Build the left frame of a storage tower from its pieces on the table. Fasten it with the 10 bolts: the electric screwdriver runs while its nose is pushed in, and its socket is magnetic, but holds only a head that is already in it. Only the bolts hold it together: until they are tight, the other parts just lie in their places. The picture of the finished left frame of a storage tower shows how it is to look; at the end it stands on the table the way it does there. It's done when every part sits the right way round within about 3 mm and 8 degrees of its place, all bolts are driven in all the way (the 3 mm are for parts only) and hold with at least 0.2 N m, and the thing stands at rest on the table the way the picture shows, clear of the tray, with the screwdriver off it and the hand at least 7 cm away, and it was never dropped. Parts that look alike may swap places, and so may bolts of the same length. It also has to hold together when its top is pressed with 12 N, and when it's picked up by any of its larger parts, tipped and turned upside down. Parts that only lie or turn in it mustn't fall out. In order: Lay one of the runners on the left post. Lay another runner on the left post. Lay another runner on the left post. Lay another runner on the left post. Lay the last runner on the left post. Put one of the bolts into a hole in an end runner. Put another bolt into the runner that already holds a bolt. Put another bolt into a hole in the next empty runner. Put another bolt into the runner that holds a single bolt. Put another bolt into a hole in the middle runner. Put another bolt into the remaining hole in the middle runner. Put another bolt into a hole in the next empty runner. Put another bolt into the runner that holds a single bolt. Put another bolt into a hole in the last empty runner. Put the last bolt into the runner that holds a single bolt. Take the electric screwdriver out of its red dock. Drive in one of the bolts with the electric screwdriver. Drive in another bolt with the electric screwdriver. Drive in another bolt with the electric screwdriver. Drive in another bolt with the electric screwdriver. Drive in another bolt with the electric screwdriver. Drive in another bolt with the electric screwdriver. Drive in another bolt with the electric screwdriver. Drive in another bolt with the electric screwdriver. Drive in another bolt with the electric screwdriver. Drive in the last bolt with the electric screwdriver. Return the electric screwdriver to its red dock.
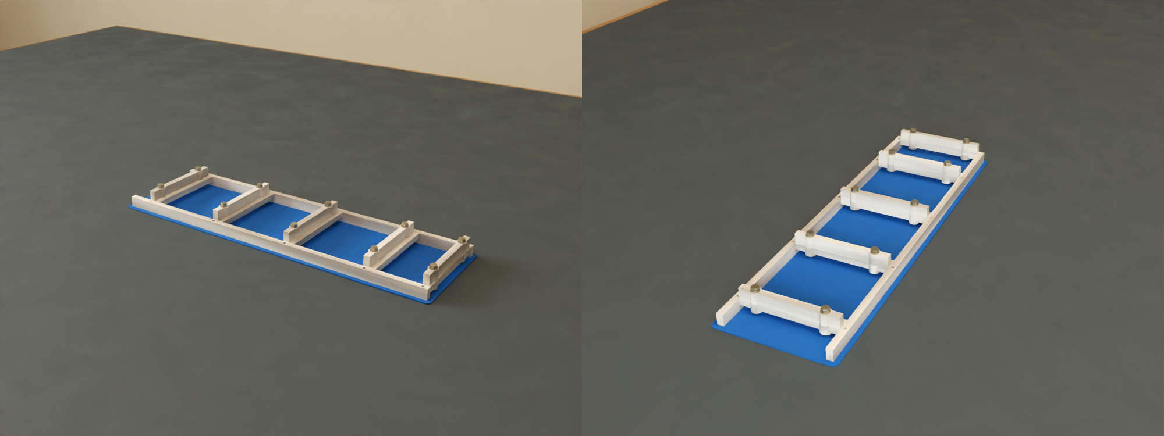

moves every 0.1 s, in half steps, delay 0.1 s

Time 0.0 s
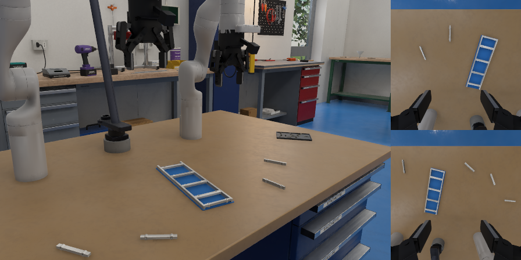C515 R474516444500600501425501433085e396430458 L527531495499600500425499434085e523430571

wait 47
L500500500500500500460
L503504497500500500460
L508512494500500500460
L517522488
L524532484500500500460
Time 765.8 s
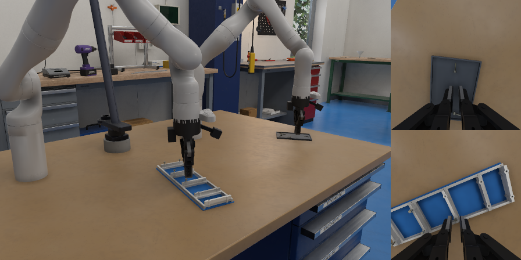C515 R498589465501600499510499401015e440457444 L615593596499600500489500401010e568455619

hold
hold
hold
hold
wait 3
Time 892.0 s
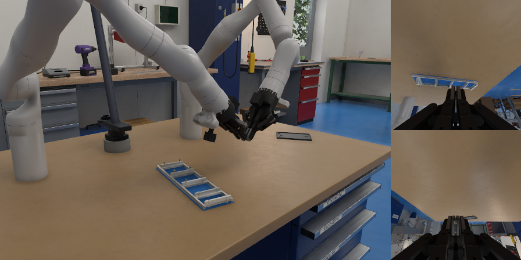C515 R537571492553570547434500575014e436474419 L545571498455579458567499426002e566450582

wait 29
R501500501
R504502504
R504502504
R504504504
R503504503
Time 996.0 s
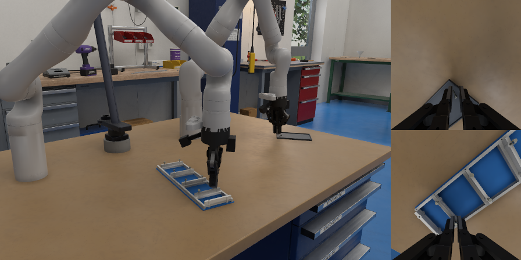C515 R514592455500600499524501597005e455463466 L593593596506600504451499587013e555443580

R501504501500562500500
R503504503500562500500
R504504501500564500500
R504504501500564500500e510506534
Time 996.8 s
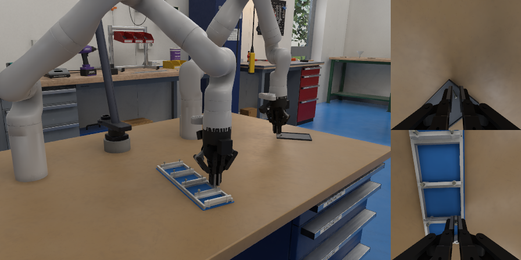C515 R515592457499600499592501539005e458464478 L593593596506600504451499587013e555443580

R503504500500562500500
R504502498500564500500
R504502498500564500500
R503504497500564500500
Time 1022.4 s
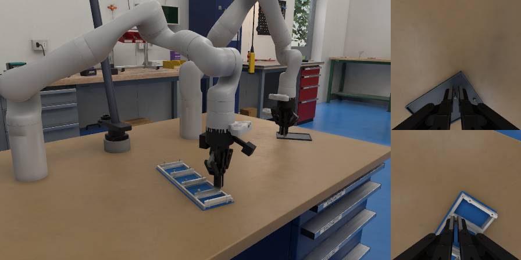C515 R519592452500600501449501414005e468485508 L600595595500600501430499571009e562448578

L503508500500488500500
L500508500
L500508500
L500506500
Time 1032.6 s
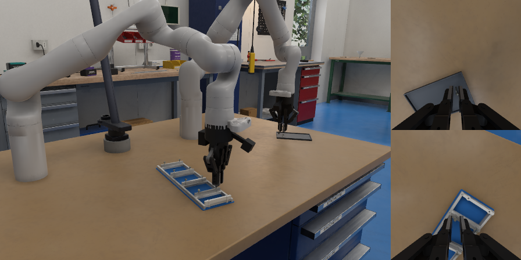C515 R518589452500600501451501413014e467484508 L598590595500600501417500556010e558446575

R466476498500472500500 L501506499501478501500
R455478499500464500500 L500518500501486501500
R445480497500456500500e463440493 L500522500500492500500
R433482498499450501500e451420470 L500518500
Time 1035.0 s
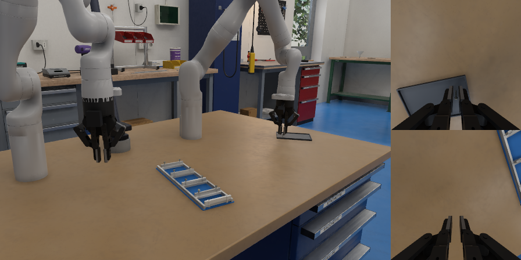C515 R442572450500600499600500501014e399429469 L599594595500600501410499543010e561448573

hold
hold
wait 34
L499500501
L500502503
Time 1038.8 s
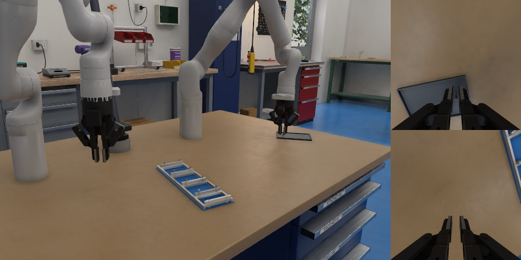C515 R441572450499600498600501503014e399428469 L599594595500600501410499543010e561448573

L503502506
L504504507
L503506508
L502508507
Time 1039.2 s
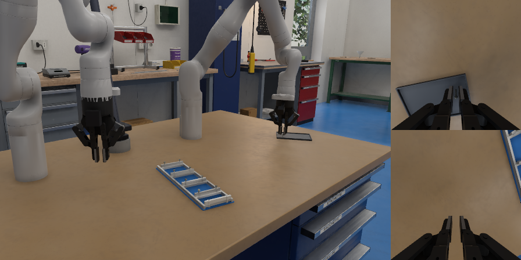C515 R441572450499600498600501503014e399428469 L599594596500600501410499543010e562449573

L503508506
L501508501
L500508500
L500506500
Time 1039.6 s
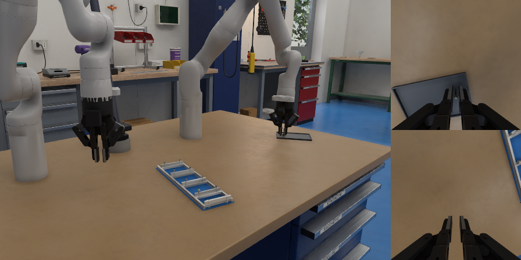C515 R441572450499600498600501503014e399428469 L599596597500600501410499543010e563450574

L500506500
L500508500
L500508500
L500500500
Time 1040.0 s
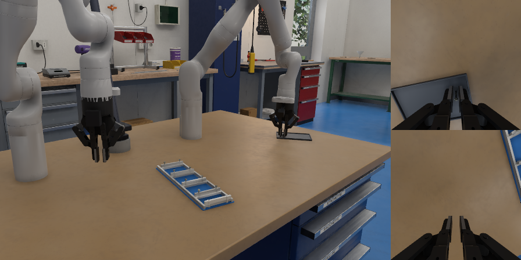C515 R441572450499600498600501503014e399428469 L599597597500600501410499543010e564450575

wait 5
L500500500500500500495
L500500500500500500495
L500500500500500500495
hold
hold
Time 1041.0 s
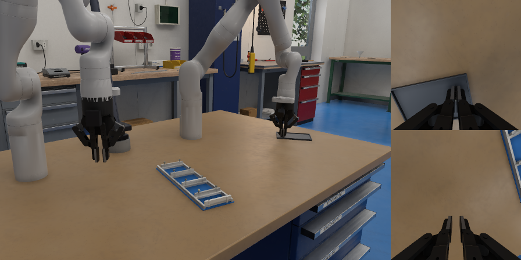C515 R441572450499600498600501503014e399428469 L599597597500600501410499543002e564450574

hold
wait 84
R504500501500498500500 L500494500
R507498504501494499500 L500488500
R514498508503490497500 L499476499500504500500
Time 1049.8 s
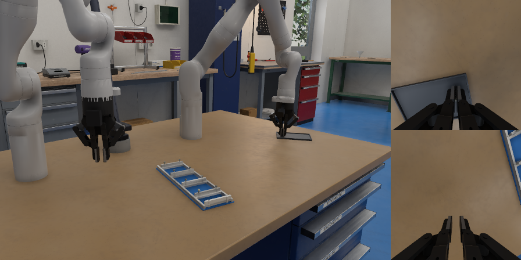C515 R442572450499600498600501504014e399428469 L599596597500600501410499543002e564450574

R520498508504486496500 L497468494499506501500
R529498510504482496500 L494456486499514501500
R534496513504476493500 L489450479497522503500
R540496516505472491500 L485436469496530504500
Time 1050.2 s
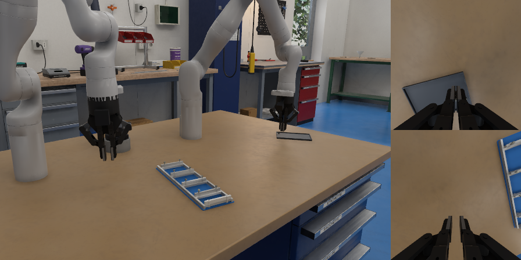C515 R446572452502600501599497516014e400429468 L598588595499600500413499550002e559446574

R540496519507470490500 L479428461495536506500
R544494520507470490500 L473422456493546504500
R544494520505470489500 L470422453492552506500
R544496520504468490500 L470422447490556505500
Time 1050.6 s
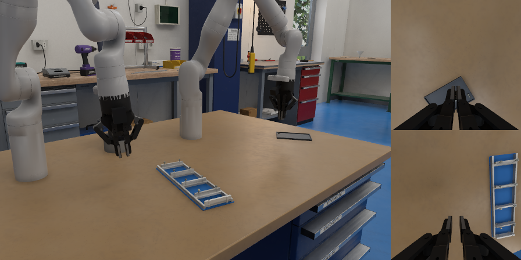C515 R455571456509599507592490537014e401430465 L593573586496600496432500573002e546438576

R543496519504468487500 L469422443489556506500
R543496519504468487500 L469424443487556505500
R544496517504470487500 L469428443487556505500
R544498520504470487500 L470438444486556503500
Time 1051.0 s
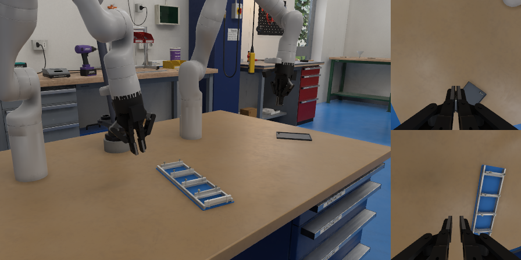C515 R464570460515598512580481557014e403431461 L587556575491599491467505594002e532431580

R543498519502470486500 L470444444483556503500
R544496520502470486500 L471456446483556503500
R544496517502470486500 L473468444483556501500
R544496517501470484500 L470482444483556501500
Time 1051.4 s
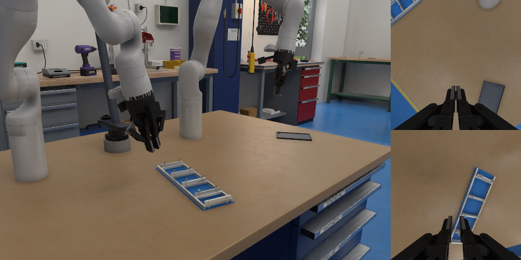C515 R474569464521596517563473573014e405433456 L581545563485598486507515599002e526429583

R543496519501470484500 L470490444482554499500
R544494520499470483500 L470496444480554498500
R544496517498470484500 L469494443480554498500
R546496518499470483500 L467494444479554496500
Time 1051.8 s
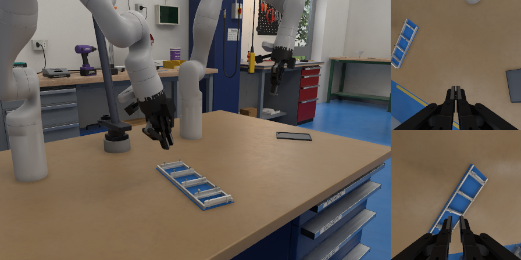C515 R482568467527594522544468584014e407436450 L575543552480596481542526587002e525429584

R546496518499472483500 L469494446479554496500
R544496520499472483500 L471496446477552495500
R545494523498472482500 L471496443477552495500
R544494520498472482500 L470500444474550495500
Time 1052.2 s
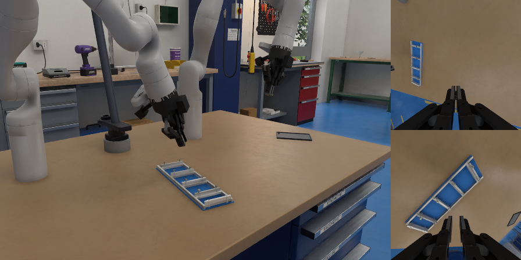C515 R493568471533590528517465592014e411440443 L568542539474593475576536555002e525429584

R546494521498472482500 L470504444476550494500
R544498520495472482500 L470514447474550492500
R547496520497472480500 L467524444473552491500
R546496518497474480500 L470534447473550491500e538512500
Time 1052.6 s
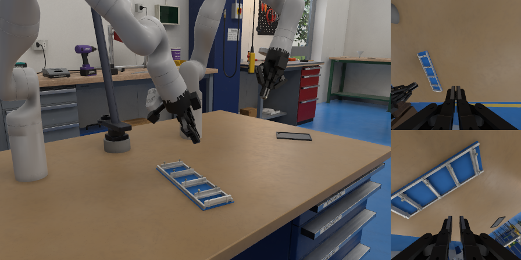C515 R502567475538586533493467594014e415444437 L561544527468590470591538515002e528430582

R544496517495474479500 L470542447473548491500e554518513
R543496519495474479500 L472548449471546490500e567524519
R541496514494476480500 L470552447471546490500
R542496517494476480500 L469556449470546488500e571534506
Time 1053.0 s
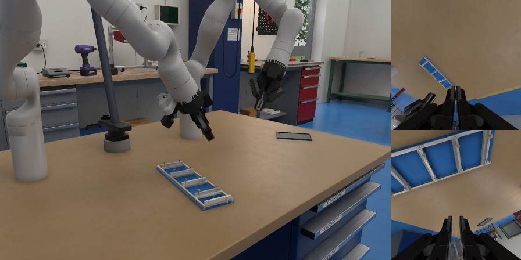C515 R512566479544582538470473592014e419450430 L555553515462586465592530474002e539433584

R543494521495476479500 L469558449470546488500
R543496519495476479500 L473554450471542487500
R544496517494476478500 L475548454473538488500
R543498519492478479500 L479540464477530489500
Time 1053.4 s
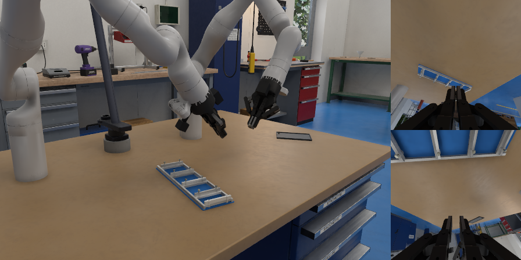C515 R522565483549576543451484585014e423457425 L548565504457582461579513440002e554441582

R540500521494480480500 L484532471480524492500
R537502522494482483500 L488522478486518495500
R536508520494486486500 L493514487490510496500
R532512522497490489500 L496506493494506497500
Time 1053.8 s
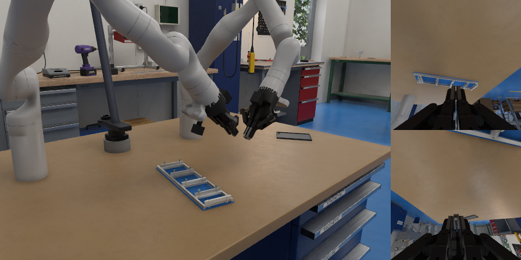C515 R530565487552572546437496578014e429464421 L544571498454579458568501427002e564449581

R525516518498494493500 L499504499499502499500
R520516514498496496500
R516516512 L500500500
R510514507
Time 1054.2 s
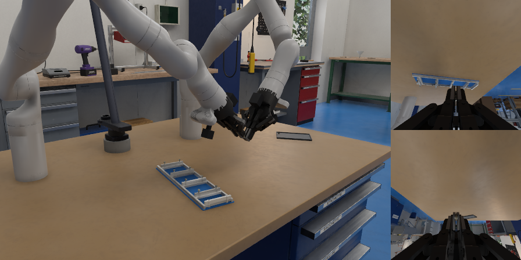C515 R536569491553570548433500574014e434469422 L544571498454578458567499426002e565450581

R509508505
hold
hold
hold
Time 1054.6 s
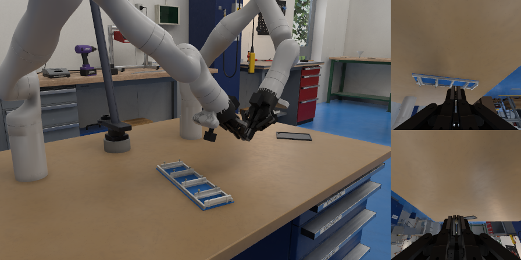C515 R537570491553570547433500575014e437471422 L544571498454578458567499426002e565450581

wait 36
R500502503
R500504506
R502504507
R502504504
